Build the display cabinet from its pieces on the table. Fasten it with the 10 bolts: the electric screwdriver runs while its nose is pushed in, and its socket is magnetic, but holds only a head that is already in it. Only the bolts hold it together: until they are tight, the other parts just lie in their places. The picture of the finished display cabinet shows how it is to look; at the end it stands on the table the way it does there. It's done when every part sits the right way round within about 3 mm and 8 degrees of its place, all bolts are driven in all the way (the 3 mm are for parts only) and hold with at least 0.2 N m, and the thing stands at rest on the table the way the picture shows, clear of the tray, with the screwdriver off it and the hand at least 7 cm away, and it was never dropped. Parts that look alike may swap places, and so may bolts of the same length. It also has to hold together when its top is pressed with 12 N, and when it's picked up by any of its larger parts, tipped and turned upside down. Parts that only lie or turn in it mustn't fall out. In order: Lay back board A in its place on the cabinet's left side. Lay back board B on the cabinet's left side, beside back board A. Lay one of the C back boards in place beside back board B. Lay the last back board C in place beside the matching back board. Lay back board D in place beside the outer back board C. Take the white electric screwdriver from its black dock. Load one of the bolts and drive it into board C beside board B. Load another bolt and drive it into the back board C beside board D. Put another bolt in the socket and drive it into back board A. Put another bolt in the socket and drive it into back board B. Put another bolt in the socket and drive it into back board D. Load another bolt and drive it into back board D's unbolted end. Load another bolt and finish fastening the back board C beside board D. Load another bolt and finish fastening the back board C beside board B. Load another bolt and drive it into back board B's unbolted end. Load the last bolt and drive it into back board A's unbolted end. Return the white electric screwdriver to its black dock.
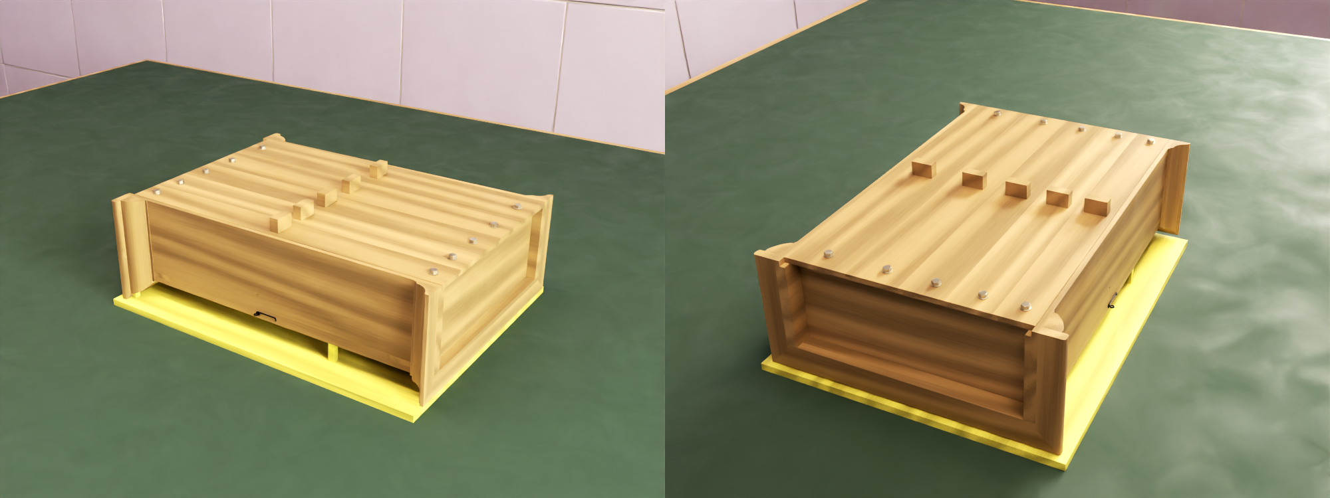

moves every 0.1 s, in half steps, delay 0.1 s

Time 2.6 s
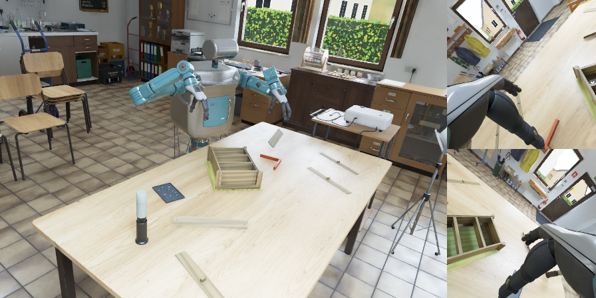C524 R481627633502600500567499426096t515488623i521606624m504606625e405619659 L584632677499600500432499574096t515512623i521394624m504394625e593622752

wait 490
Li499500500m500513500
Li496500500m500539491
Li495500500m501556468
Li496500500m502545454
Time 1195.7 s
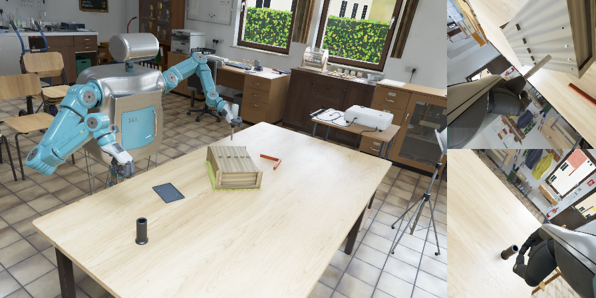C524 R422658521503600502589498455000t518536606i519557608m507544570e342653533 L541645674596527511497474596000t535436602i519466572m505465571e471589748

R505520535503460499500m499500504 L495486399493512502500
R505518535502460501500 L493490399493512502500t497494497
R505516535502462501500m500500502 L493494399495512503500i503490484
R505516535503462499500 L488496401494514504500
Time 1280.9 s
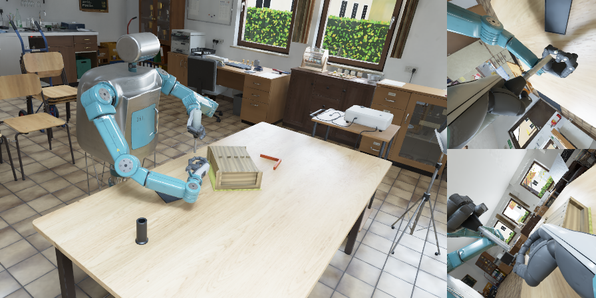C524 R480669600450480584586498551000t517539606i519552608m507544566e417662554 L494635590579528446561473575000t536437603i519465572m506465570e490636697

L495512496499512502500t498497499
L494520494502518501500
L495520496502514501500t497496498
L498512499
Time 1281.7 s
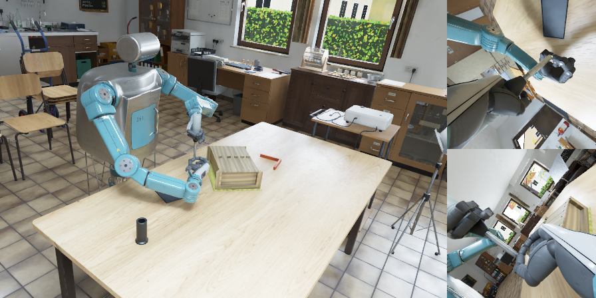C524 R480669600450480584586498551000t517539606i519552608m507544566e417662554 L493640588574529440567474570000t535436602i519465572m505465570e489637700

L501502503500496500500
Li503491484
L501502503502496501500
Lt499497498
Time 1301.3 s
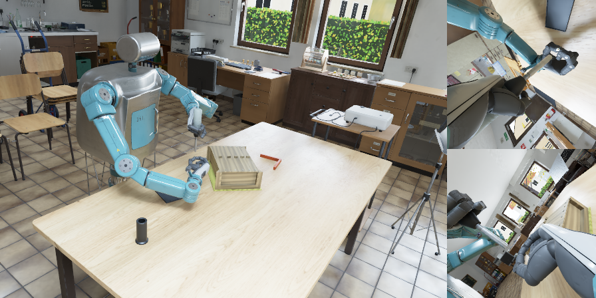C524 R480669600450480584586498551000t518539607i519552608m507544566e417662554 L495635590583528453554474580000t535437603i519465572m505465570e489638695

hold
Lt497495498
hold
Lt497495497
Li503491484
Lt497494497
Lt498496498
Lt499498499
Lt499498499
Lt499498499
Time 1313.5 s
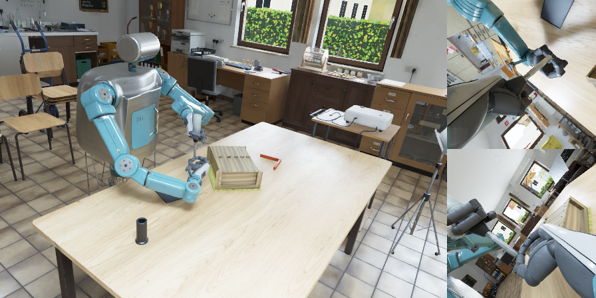C524 R480669600450480584586498551000t517539606i520551608m507544566e417662554 L497640595593528477530474592000t536437603i519465572m505465570e485645687

L500482500t498496498
L500478500501500503500m501492485
L498478499
Rt500503499 L500482500t497495498
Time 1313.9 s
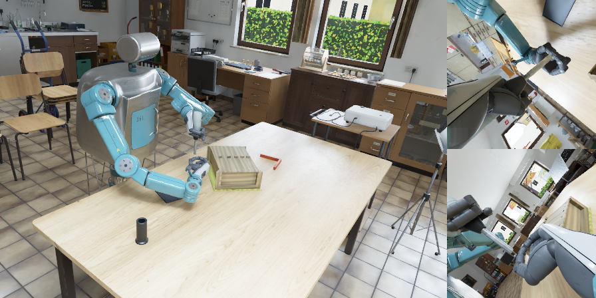C524 R480669600450480584586498551000t518540606i519550607m507544566e417662554 L496636595593528478530473592000t536437603i519465572m505465570e486642685

L500490500i502491484
Lt497495497
Lt497494497
Lt498495497
Lt499498499
Li503491485
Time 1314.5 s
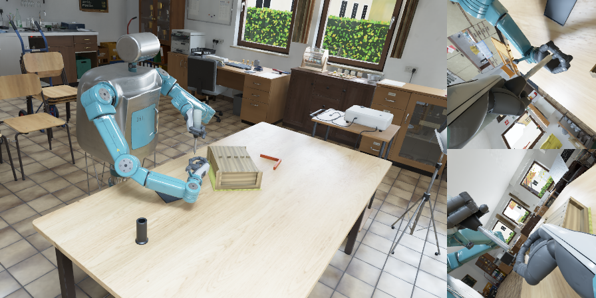C524 R480669600450480584586498551000t518540606i519550607m507544566e417662554 L497635595593529478530473592000t536437603i519465572m505465570e486642685

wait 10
Li502491485
hold
hold
hold
hold
hold
hold
Li501490485
hold
hold
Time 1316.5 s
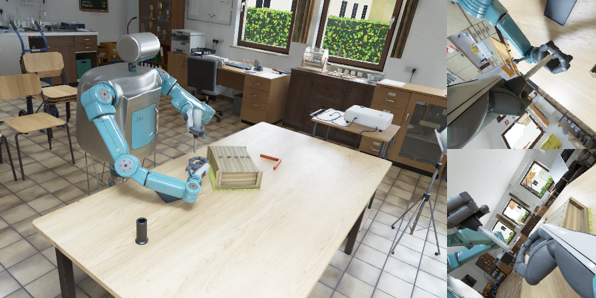C524 R480669600450480584586498551000t518540606i519550607m507544566e417662554 L497635595593529478530473592000t536437603i519465572m505465570e486642685

hold
Lt498497498
Lt498496498
hold
Lt498495497
hold
Lt497495497i502491484
Lt497495497
hold
Lt498496498
Lt499498499
hold
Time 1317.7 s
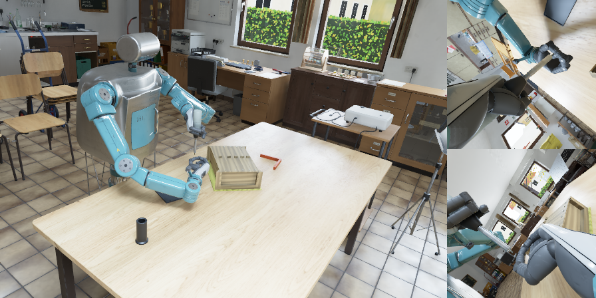C524 R480669600450480584586498551000t518540606i519550607m507544566e417662554 L497635595593529478530473592000t536437603i519465572m505465570e486642685

hold
hold
Li503491485
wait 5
R507500485t500497505i499503505m500499501 L504502514501500503500i502490485
R519500462498500499500t498477517i496525518m500500502 L510506533503500503500
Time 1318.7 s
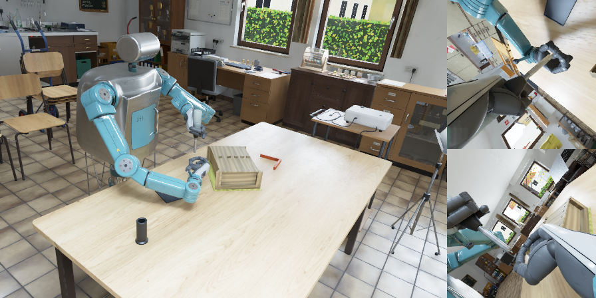C524 R480669600450480584586498551000t518540607i519551608m507544566e418662554 L497635595593529478530473592000t536437603i520465572m506465570e486642686

R520494439487508494500t498456518i495549517m500499507 L520512553507502504500
R509484423473516485500t499454510i497548508 L529516566509502505500
R486480415459524478500t499471500i500529498m500500505e430488412 L531516571509502505500
R467478420449528477500t499487497 L532516576509502505500
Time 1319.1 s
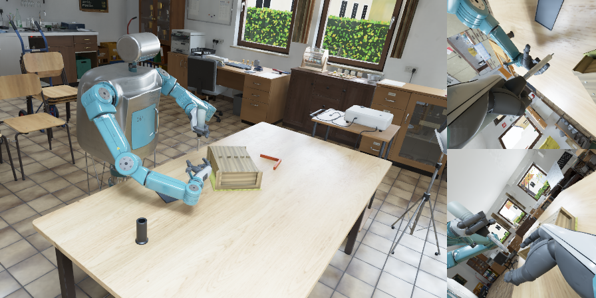C524 R483668586456495590590498544062t516496625i514601625m507543573e413658542 L502638607592532478532470590000t536437603i520465572m506465570e487641702

R455476424446532480500 L529518579509502505500i501490485
R452474427443532481500 L528520581510502503500
R454474430442530485500 L529518579510502503500
R457476433443530488500 L528516576509502505500
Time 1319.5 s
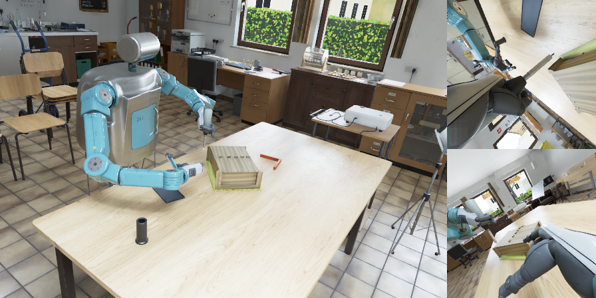C524 R475665569480540590598499522071t515488623i515605624m507544574e388650524 L508643624591535478534464587000t536437603i519465572m506465570e484637723

R457478433442530491500 L530516575509502505500
R455480433441530495500 L531518571509502505500t498496499
R455480433441530500500 L531518571510500503500t498496498
R454480436441530502500 L529518573511500504500
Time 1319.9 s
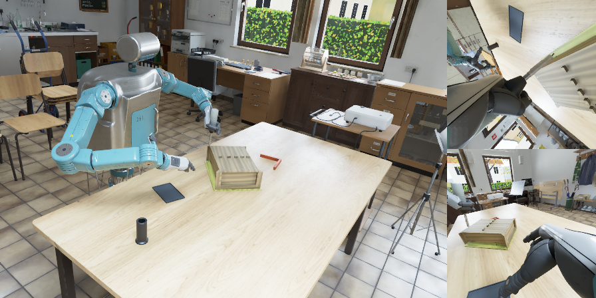C524 R466662554501576565600499499072t515488623i515605624m507544574e369630513 L515647640590538479536460584000t536437603i519465572m505465570e477629740

R455482439441530506500 L528518575511502506500t497495497
R459484440442530510500 L528518576509502505500i502491485
R468488443446528512500 L524524563508502502500
R474488450454526512500 L519532544506500502500t497495497
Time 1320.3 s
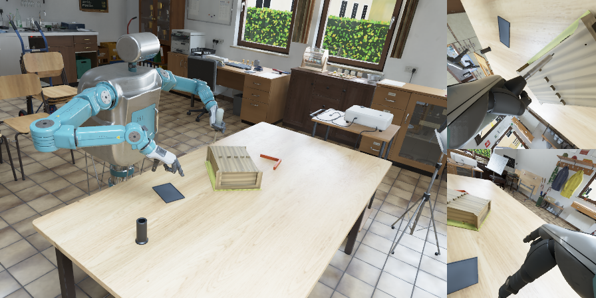C524 R457659539507596526597499477072t515488623i515605624m507544574e361613510 L521651656589541481538455581000t535436603i519465572m505465570e468620753

R482490458465520510500 L511532525505500504500t497494497
R486494472476514509500 L503528509
R490496484485508506500 L499518502t499497499
L498506499500500500500t499498499i503491485
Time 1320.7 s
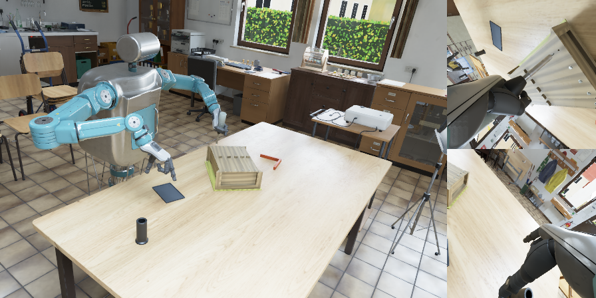C524 R453657531502600502593499464072t515488623i515605624m507544574e363615510 L523658661589543482539453579000t535436603i519465572m505465570e467620754

L498500499
hold
hold
hold
hold
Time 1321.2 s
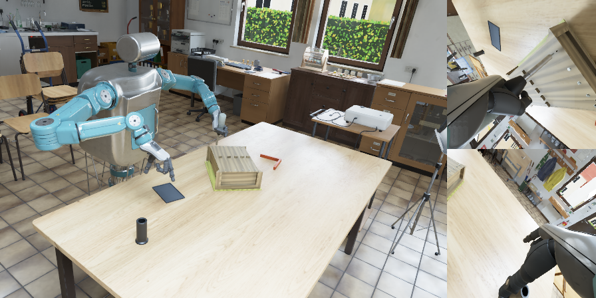C524 R453657530502600501593499464072t515488623i515605624m507544574e363615510 L523658661589542482539453579000t536437603i520465572m506465570e466620754

hold
hold
Li502491485
hold
hold
hold
Lm500492485
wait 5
Li501491485
hold
hold
hold
hold
Lt498496498
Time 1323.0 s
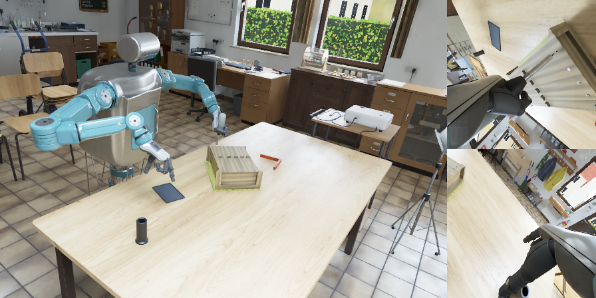C524 R453657530502600501593499464072t515488623i515605624m507544574e363615510 L523658661589542482539453579000t536437603i519465572m505465570e466620754

Lt498496497
Lt498495497
Li502491485
Lt497495497m501492485
hold
Lt497495497
Lt497494497
Lt498495498
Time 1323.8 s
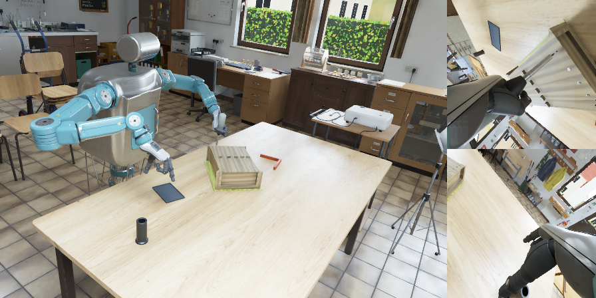C524 R453657530502600501593499464072t515488623i515605624m507544574e363615510 L523658661589542482539453579000t535436602i519465572m505465570e466620754

L499502504t499498499
L498506508
L498508506t499498499i503491485
L499506504
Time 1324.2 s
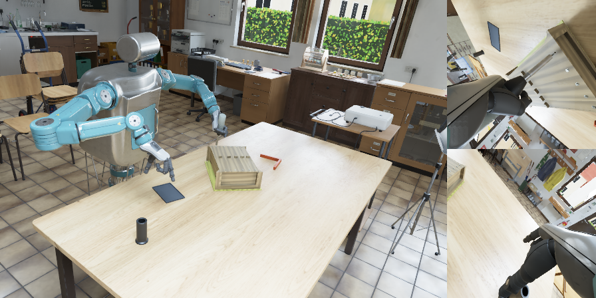C524 R453657530502600501593499464072t515488623i515605624m507544574e363615510 L523659662589542482539453579000t536437603i520465572m505465570e466620755

hold
L499500502
L500502500
L500504500
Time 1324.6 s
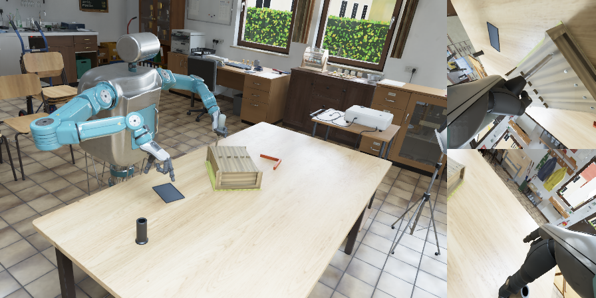C524 R453657530502600501593499464072t515488623i515605624m507544574e363615510 L523660662589542482539453580000t536437603i520465572m506465570e465620755

hold
L500498500
Li502491485
hold
